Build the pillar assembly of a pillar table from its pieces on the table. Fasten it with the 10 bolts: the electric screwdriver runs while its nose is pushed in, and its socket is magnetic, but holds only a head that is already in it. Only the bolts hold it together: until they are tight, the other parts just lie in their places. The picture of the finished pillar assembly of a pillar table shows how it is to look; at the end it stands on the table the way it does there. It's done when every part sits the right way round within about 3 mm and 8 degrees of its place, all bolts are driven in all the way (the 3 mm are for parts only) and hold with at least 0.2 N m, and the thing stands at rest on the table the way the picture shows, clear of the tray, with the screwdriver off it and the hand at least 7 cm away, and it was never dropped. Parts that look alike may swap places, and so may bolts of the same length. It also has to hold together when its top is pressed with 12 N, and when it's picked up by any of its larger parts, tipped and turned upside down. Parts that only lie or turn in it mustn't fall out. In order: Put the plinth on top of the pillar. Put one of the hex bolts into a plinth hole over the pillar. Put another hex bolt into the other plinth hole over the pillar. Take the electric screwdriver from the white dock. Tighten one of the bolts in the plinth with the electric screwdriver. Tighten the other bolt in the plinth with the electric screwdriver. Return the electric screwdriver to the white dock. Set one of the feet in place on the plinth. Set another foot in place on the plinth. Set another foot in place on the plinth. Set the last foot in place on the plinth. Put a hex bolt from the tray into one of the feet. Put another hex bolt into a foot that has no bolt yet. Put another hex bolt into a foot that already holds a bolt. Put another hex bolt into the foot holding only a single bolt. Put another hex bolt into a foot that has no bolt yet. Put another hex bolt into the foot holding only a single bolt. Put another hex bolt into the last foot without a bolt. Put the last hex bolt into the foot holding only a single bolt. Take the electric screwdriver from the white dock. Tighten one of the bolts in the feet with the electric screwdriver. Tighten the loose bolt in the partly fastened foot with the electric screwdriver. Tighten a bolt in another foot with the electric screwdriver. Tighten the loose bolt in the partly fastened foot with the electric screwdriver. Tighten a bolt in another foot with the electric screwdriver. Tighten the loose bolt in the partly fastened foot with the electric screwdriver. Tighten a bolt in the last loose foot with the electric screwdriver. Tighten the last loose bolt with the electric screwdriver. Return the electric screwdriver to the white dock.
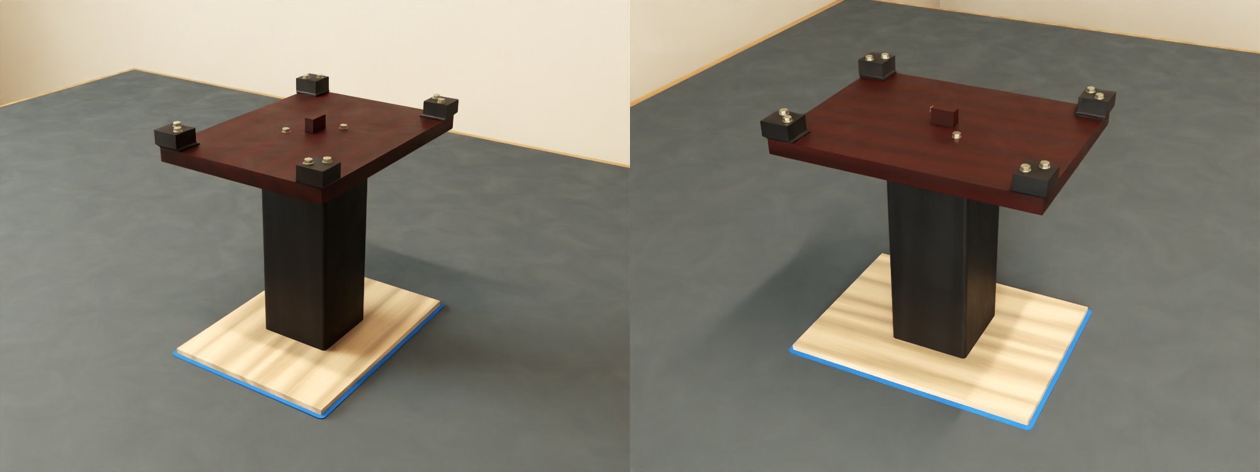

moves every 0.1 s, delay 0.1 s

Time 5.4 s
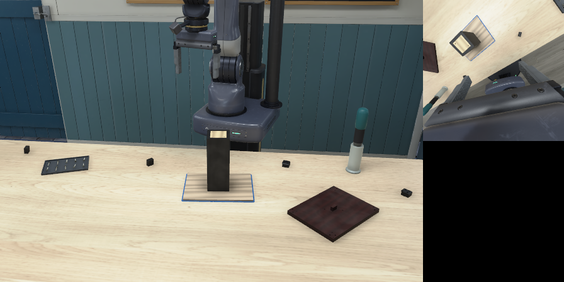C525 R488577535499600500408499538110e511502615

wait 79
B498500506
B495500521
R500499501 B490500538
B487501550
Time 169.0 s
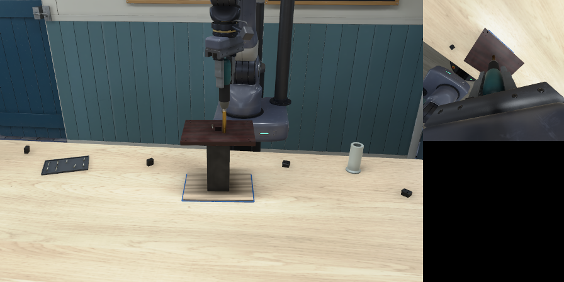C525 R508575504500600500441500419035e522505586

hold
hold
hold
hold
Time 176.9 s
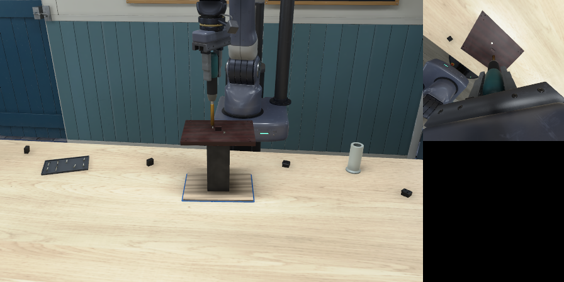C525 R499573512500600500441500419035e522504593

hold
hold
hold
hold
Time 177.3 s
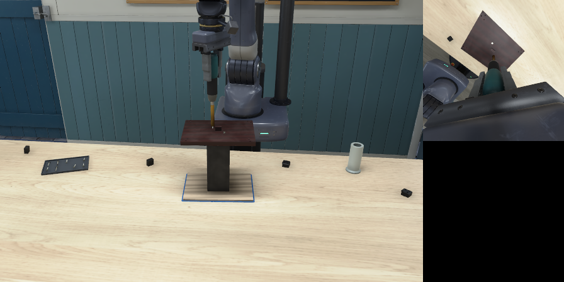C525 R499573512501600500441501419035e522504592

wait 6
R500504501
hold
R499503500
hold
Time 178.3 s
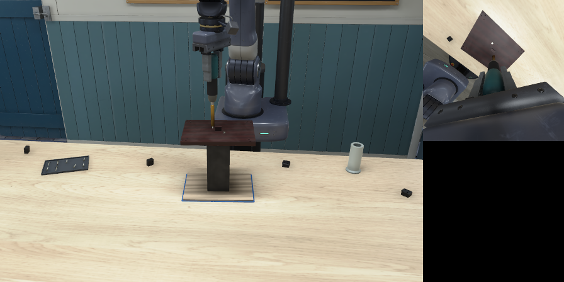C525 R499574513500600500441500419035e522504593

R499504500
hold
hold
R499503500
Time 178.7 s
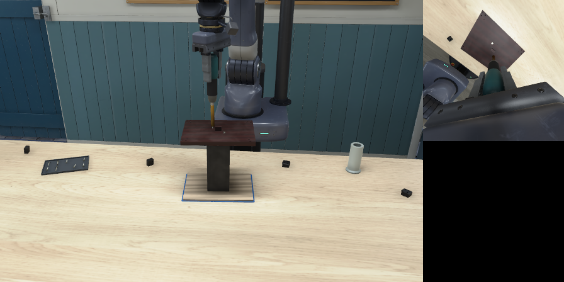C525 R499574512501600500441501419035e522504592

hold
hold
hold
hold
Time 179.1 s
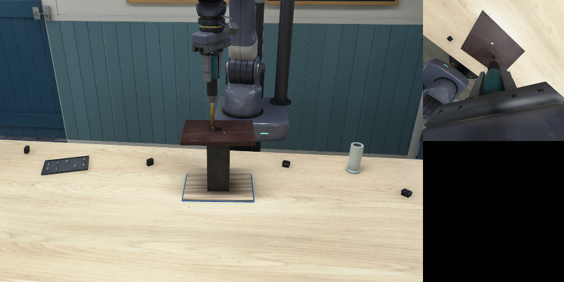C525 R499574512501600501441501419035e522504592

hold
hold
R500503501
hold
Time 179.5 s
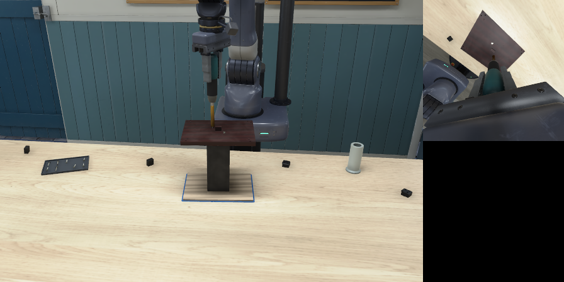C525 R499574512501600501441501419035e522504592

hold
hold
hold
hold
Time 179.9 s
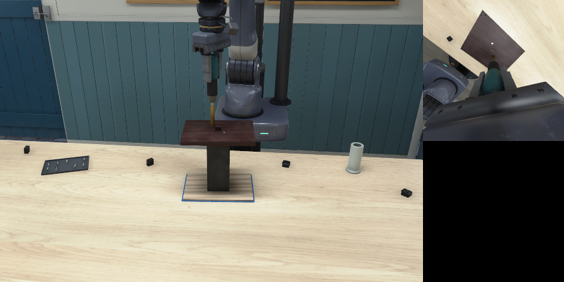C525 R499574513500600500441500419035e522504593

hold
R499503501
hold
hold
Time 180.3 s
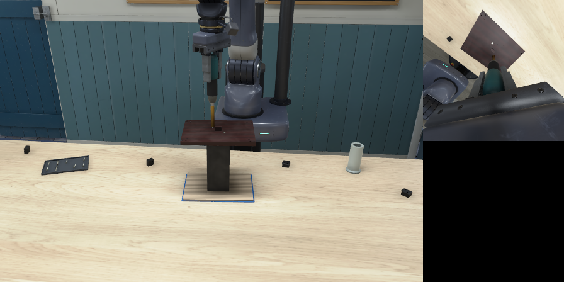C525 R499574513501600500441500419035e522504593

R499503500
hold
hold
R499503501
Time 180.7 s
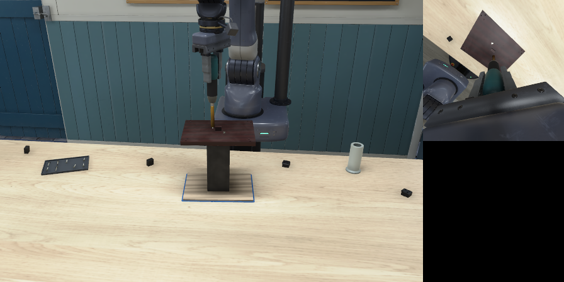C525 R499574512501600500441501419035e522504592

hold
R499503500
hold
R499503500
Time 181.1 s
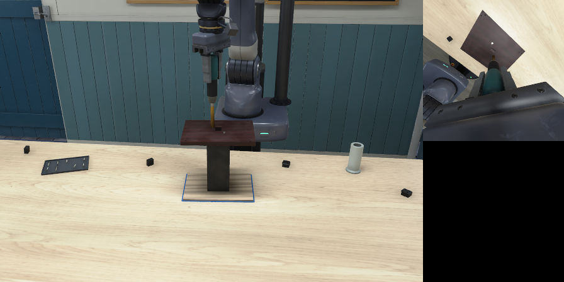C525 R499575512501600500441501419035e522504592

R499503500
hold
R500503500
hold
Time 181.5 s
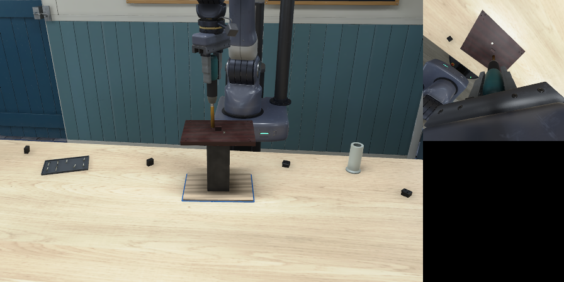C525 R499575512501600501441501419035e522504592

hold
hold
R499503501
hold
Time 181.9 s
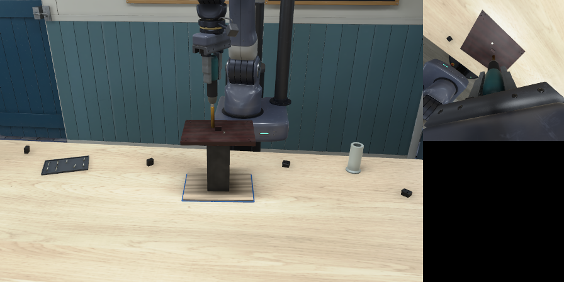C525 R499575512501600501441501419035e522504592

hold
hold
hold
R499503500
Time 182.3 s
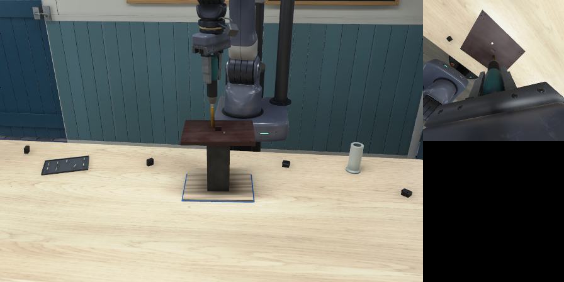C525 R499575513501600500441501419035e522504592

hold
R500503500
hold
R500503500
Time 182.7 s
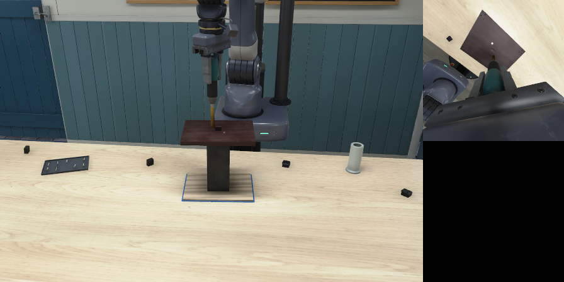C525 R499575512500600501441501419035e522504592

R500504500
hold
hold
hold
